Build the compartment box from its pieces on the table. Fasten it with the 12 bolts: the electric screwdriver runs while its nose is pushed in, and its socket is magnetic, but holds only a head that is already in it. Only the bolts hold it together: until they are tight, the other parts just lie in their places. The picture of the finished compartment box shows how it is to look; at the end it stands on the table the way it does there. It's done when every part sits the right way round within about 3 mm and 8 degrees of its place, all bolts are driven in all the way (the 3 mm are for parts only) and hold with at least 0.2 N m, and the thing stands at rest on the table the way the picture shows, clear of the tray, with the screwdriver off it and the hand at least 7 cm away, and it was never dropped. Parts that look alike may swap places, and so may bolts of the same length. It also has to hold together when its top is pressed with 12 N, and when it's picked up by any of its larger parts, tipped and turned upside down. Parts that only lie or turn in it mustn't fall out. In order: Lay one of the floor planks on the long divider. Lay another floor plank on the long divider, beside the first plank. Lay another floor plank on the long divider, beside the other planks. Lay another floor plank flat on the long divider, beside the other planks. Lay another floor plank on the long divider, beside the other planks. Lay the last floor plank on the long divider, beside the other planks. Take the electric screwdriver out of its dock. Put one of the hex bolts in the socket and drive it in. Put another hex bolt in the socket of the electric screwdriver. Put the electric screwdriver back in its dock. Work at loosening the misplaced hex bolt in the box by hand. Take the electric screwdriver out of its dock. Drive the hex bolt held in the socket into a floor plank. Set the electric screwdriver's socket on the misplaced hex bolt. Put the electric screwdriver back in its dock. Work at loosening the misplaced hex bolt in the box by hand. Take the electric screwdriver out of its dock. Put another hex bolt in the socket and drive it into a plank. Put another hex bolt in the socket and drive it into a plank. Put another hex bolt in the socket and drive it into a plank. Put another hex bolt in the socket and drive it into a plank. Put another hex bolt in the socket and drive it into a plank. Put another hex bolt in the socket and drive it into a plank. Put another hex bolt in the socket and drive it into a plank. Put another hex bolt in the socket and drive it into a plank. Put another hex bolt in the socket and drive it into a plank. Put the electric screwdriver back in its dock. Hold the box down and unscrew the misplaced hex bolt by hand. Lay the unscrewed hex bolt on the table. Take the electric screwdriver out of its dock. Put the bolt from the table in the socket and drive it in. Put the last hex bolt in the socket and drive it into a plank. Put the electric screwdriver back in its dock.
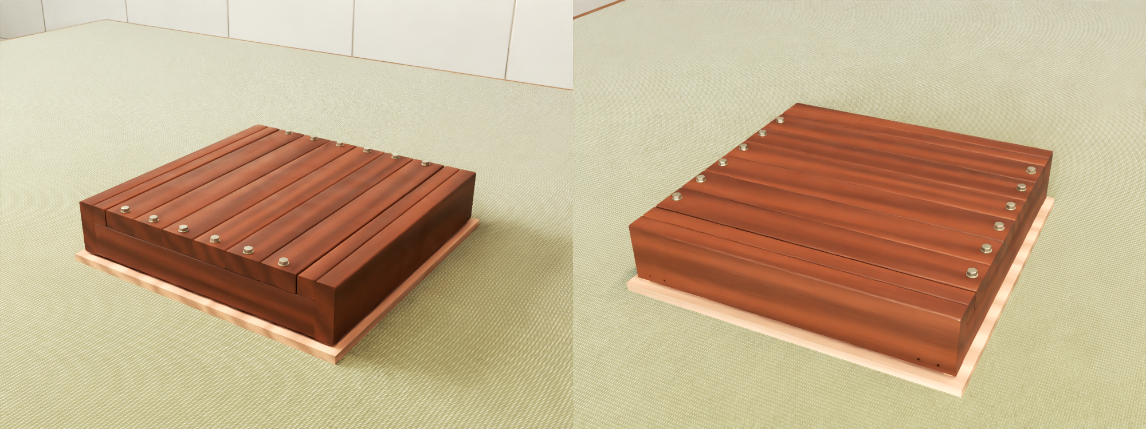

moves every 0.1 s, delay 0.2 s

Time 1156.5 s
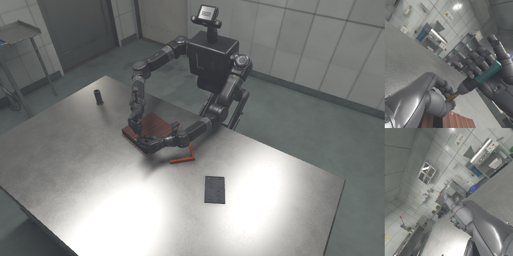C544 R443713473573498432432497427000t566595579i522546573m505545573r489544572l471545573e420712601 L432745482416514552553502585005t515465624i523445625m506445625r490460564l478461558e537743537

Li499508497m499511494r500500497
Lt501486495l500500498
Lr499500497l500500498
Ll500500498
Lr500499498l500499498
Lr500499498
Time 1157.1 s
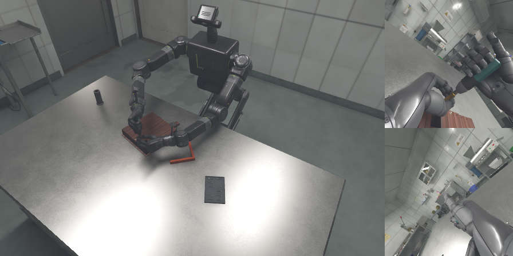C544 R443713473574498432432497427000t566595579i522546573m505545573r489544572l471545573e421712601 L431745483416514552553502585000t516461623i524448624m507448624r491460560l479460554e536743538

Ll500499499
Lr500499499l500499499
hold
Lm498509495r500498499
Li498506498
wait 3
Lt500487495
hold
